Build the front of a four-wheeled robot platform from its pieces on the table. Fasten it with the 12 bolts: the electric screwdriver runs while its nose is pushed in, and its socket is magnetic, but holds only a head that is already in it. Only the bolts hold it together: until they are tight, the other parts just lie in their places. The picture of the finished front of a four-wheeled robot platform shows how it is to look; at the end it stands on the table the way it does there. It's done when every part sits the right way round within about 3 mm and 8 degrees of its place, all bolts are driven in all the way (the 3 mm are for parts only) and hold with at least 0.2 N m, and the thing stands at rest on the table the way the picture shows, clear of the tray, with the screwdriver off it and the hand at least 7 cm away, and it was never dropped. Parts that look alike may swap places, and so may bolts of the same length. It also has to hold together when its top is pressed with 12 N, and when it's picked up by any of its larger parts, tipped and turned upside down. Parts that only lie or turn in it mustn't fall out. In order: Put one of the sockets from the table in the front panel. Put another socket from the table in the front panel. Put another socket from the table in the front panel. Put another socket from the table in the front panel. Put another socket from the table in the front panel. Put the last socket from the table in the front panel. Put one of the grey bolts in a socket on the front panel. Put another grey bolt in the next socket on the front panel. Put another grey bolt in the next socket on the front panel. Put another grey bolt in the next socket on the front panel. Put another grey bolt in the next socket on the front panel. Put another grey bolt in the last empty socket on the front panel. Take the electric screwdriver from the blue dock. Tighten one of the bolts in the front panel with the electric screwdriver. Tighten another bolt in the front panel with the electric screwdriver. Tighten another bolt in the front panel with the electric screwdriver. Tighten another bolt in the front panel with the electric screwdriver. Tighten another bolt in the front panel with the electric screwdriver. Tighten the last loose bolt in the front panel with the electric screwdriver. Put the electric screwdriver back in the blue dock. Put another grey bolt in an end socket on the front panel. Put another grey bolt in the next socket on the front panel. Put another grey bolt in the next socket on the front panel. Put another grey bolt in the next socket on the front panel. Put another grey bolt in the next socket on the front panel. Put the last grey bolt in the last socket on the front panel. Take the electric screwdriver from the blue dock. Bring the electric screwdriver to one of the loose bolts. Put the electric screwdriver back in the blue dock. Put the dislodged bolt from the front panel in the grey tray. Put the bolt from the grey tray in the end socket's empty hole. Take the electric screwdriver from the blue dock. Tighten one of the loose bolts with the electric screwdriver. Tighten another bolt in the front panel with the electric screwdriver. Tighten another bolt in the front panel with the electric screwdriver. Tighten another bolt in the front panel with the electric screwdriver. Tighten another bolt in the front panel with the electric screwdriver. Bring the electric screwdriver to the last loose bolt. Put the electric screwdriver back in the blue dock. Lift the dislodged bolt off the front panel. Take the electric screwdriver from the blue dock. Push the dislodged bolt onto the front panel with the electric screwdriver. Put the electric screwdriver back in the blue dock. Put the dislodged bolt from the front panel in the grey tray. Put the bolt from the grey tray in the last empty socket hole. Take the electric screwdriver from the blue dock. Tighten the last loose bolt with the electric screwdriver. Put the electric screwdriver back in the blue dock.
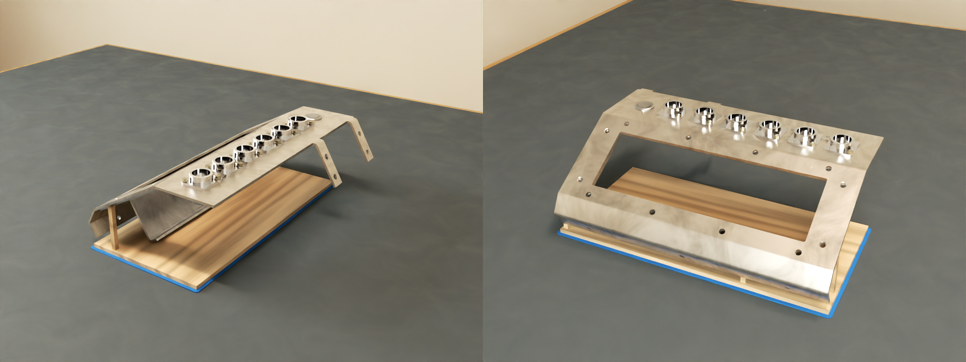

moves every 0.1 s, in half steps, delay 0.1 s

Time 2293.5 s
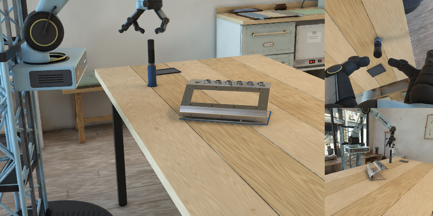C517 R485580789498600500403498523046t500465658i530624657m500534660r470625657e459451694

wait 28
R505498491t500501500m500497500
R516494474t500505500m500493500
R531490453500504500500t500508500m500490500
R548492433500514500500t500511500m500489500
R557496420500530500500t500512500m500488500
R558500413500550500500t500510500m500495500
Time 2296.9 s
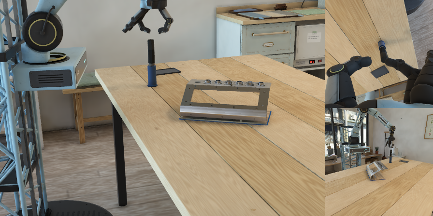C517 R492578780498600500404498527030t500471658i530624657m500525660r470625657e458449687

R558502413500566500500t500508500m500495500
R556506414500576500500t500496499m500497499
R556510417500582500500t500500497i500496504m500490496r500496503
R554512420500584500500t500505495i500493506m500483492r500493506
R549514423500584500500t500511494i500493506m500480489r500493506
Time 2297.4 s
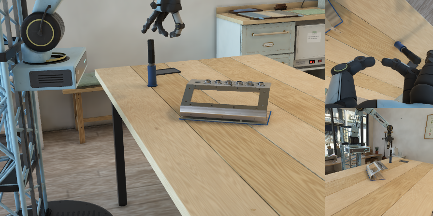C517 R508580757498600502438497578014t500478658i530624657m500515659r470624658e451444679

R546514426500584500500t500510496i500492506m500487493r500492506
R546516429500584500500t500500503i500506495m500512507r500506495
R548516430498584499500
R546518432498584499500m500511506r500508493
R545516434500584500500
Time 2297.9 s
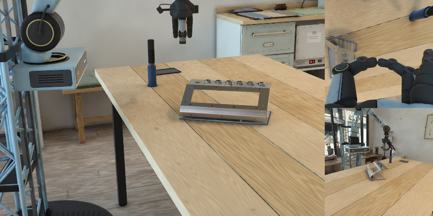C517 R521584737500600503514497599003t500483656i530622659m500510658r470622659e450443678

R546516432500584500500
R548516430498584499500
R549518429498584499500
R551522423498584499500
R552528419498582499500
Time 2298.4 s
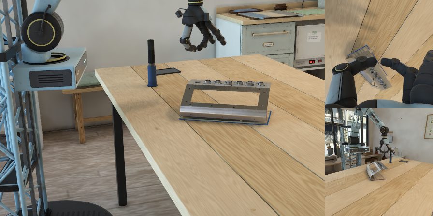C517 R533589719502600502581497559009t500483657i530625657m500515660r470624657e453445678

R554530420500576500500
R555532421500568500500
R557534420498558499500
R555534421498540499500
R553534424500518497500
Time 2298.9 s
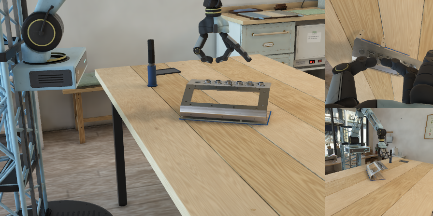C517 R548597697502600500600498494009t500483657i530625657m500515660r470624657e463450678

R548538430
R539538447
R528534463
R514526480
R505514491498500499500
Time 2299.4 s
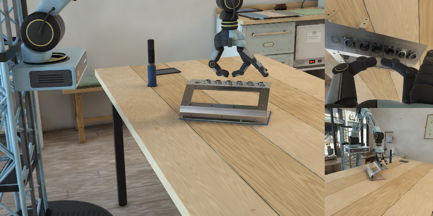C517 R560607681502600500599498486009t500483657i530625657m500515660r470624657e474458672

R500506500
R499502502
hold
hold
hold
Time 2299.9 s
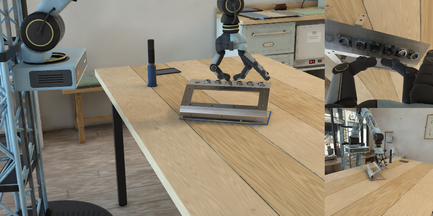C517 R561609680503600499599497486009t500483657i530625657m500515660r470624657e475459672

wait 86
Rt500501500
R500502500
R498504499
R498508499500500503500m500499500
R498510499
R500512500m500498499r500499501
R500510500t500501500i500497502m500498499r500496504
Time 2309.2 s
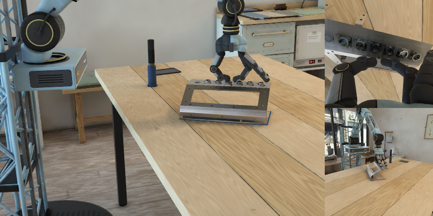C517 R561610680502600500599498486007t500484657i530625657m500514660r470624657e476460672

R500510500i500500499m500499500r500501500
R500510500i500501499r500501499
R500508500
R498506499r500501499
R498504499r500504496
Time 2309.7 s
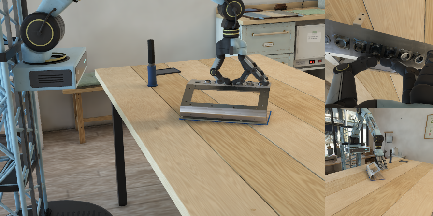C517 R561613680502600500599498486005t500484657i530625656m500513660r470622659e478462672

hold
R500502500r500504496
hold
R500500500
hold
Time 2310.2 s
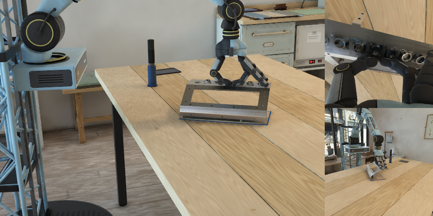C517 R560614680502600500599498486005t500484657i530625657m500513660r470622659e478462672

hold
hold
hold
hold
hold
hold
R502500501
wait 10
R498500499
hold
R500500500
hold
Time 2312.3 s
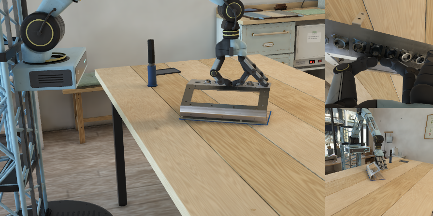C517 R561614680502600500599498486005t500484657i530625657m500513660r470622659e478462672

hold
hold
hold
hold
Rt500500501
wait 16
Rt500499500
hold
hold
hold
hold
hold
hold
hold
Rt500500501
hold
hold
hold
hold
hold
hold
hold
hold
hold
hold
hold
hold
Rt500499500
hold
hold
hold
hold
hold
hold
hold
hold
hold
Rt500500501
hold
hold
hold
hold
hold
hold
hold
hold
hold
hold
hold
hold
Rt500499500
hold
hold
hold
hold
hold
hold
hold
hold
hold
hold
Rt500500501
hold
hold
hold
hold
hold
hold
hold
Rt500503500m500497500r500503497
Rt500505500m500495500
Rm500495500
Rt500501500m500499500r500503497
Rt500500499i500497502m500498498r500502498
Ri500495504r500500499
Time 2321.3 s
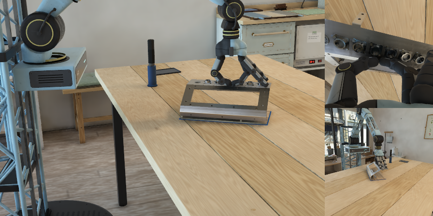C517 R560614680502600500599498486000t500488658i530625657m500511661r470621660e478462672

Rt500501499i500494505m500497498r500499500
Ri500495505
Ri500494504r500502499
Ri500495504
Ri500498501r500502498
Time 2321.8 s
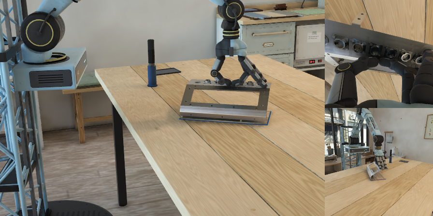C517 R561614680502600499599498486000t500487658i530618663m500510660r470616664e478462672

Ri500498502
Rr500498501
R500498500r500496503
R500494500i500498501
R501488498i500499500
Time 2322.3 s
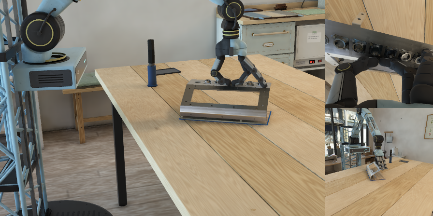C517 R561614680502600500599498486000t500487658i530616664m500510660r470616664e478462672

R501484498
R505484504i500499500
R508486512i500499501
R510492516
R509496518
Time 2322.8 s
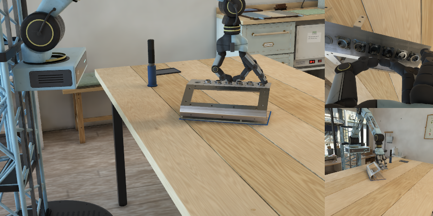C517 R562610681502600500599498486000t500487658i530614665m500510660r470614665e477461673

R510498519
R509500521
R506500521
R506500518
R506500518
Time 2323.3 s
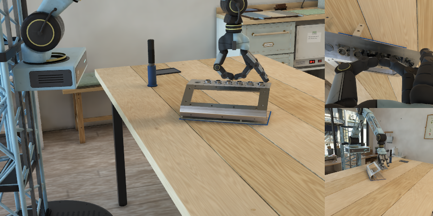C517 R564610687502600499599498486000t500487658i530614666m500510660r470614665e478462675

R506502518
R508502530e508506506
R515502544
R519502558
R520504566
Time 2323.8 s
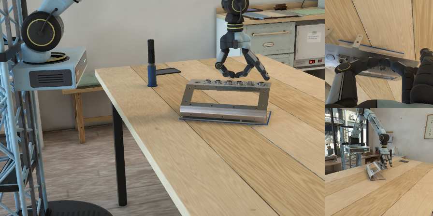C517 R567610695502600499599498486000t500487658i530614666m500510660r470614665e480464678

R519508568
R520514566
R517524564501498498500
R512536560
R511546556
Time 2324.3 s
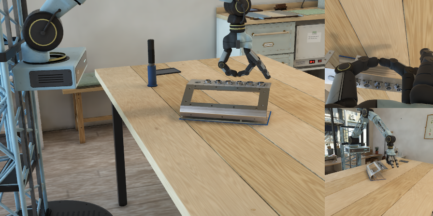C517 R572614713502600500599498487000t500487658i530614666m500510660r470614665e485470688

R508552556
R503552555
R501548555
R494540557
R486532561
